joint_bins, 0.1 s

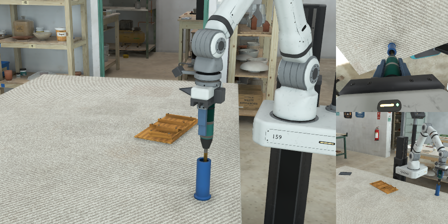R joints 25 23 109 0 48 72, 503 -207 963, 0 0 -100, -99 12 0, 35. Torso joints 480. Base. Camera 1537 43 1335, -90 -31 -30, -33 94 1

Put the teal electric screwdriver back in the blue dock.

128 131 130 128 123 128 0 128 128 128 128
